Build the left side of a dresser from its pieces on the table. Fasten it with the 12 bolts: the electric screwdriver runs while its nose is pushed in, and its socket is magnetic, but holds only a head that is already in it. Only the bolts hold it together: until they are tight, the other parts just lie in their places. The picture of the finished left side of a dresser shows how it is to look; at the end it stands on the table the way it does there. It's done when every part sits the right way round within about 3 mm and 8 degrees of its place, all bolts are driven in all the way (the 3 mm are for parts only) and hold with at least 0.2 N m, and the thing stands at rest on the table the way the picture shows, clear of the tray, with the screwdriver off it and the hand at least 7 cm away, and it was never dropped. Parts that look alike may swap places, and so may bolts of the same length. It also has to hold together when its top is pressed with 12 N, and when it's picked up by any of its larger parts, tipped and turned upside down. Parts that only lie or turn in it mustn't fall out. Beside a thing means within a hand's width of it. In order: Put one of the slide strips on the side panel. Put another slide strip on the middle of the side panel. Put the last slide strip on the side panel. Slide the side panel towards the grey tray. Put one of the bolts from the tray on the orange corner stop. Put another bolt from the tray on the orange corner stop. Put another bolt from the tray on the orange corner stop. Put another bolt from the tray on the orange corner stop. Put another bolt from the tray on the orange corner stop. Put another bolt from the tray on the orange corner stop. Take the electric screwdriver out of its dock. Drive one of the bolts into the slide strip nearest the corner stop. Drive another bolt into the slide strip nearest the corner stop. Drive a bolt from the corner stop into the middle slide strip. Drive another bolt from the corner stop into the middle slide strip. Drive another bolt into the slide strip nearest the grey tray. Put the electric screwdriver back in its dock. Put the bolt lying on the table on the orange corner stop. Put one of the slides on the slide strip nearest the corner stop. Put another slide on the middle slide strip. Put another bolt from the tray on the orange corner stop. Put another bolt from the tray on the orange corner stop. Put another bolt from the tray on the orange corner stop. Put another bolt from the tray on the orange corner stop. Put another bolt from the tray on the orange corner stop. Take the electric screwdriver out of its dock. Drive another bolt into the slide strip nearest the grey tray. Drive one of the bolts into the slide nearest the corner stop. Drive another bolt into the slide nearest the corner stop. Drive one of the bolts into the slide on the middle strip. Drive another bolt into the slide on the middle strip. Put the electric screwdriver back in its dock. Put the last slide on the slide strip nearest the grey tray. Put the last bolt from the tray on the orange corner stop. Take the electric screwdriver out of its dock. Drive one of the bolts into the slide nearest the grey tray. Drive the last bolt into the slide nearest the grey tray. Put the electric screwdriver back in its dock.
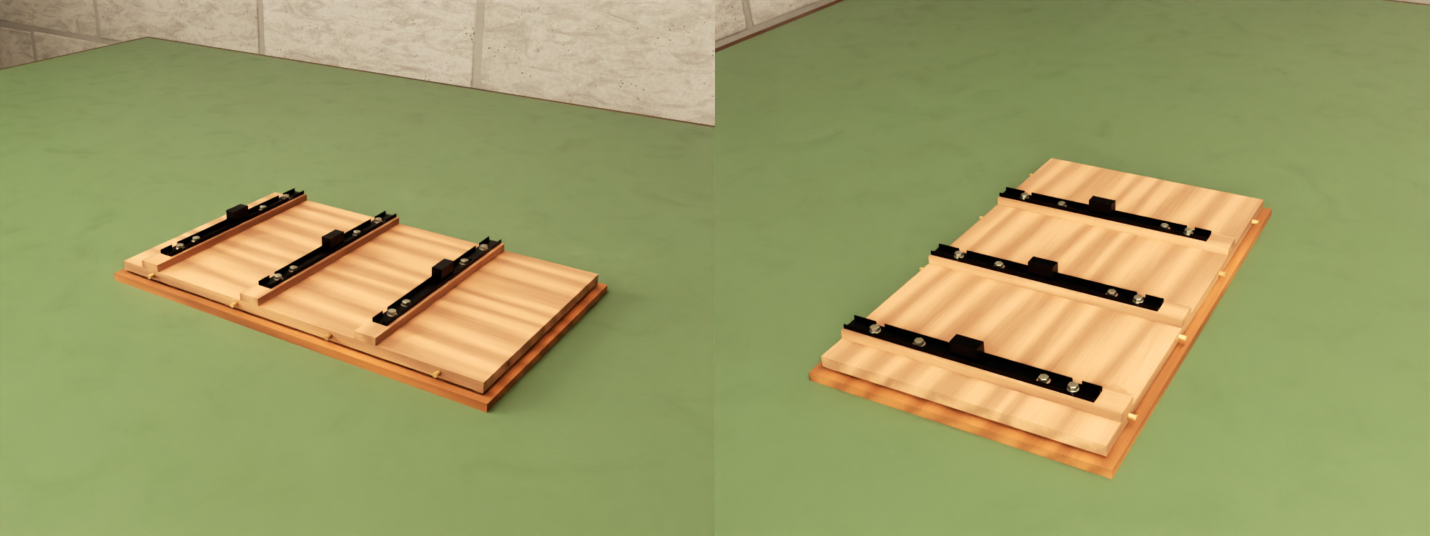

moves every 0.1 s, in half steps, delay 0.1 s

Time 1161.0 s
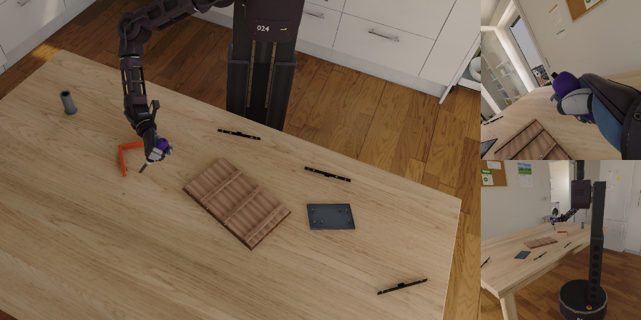C552 R464761455586538466473477407000t531555585i516529560m505527560r493524557l481528549e430708538

R487534589492468531500l502508493
R486532579494472528500t498504498
R487530569494476524500
R488532555496482520500
R487534537497488514500m500513490
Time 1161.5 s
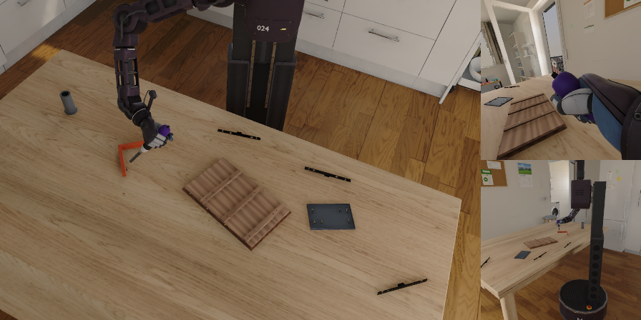C552 R461770475581556482501468405000t531555585i516529560m505527561r493524557l481528549e427702542

R491536517499492510500
R494530506
R496522500
Ri502509484
hold
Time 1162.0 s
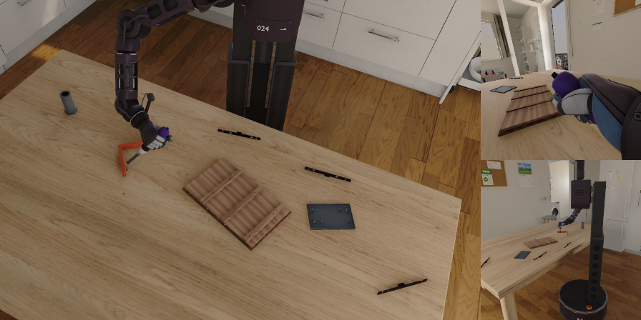C552 R459777479579559486507468406000t531555585i516529560m505527561r493524557l481528549e429707542

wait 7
R502498500498500502500m500512489
hold
hold
hold
Ri501509483
hold
hold
hold
